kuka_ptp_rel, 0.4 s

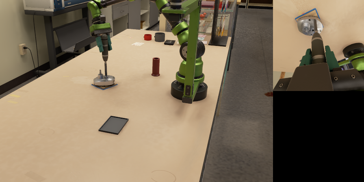R joints 22 38 25 72 -37 114 1, 428 1 180, -35 27 -90, -61 -79 0, 36. Camera -180 1260 576, 30 -86 -41, -94 -33 0

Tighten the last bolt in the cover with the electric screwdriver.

PTP_REL {A1 0.65, A2 -4.89, A3 0.50, A4 3.71, A5 1.03, A6 1.25, A7 -0.21}
GRIP(28.5)
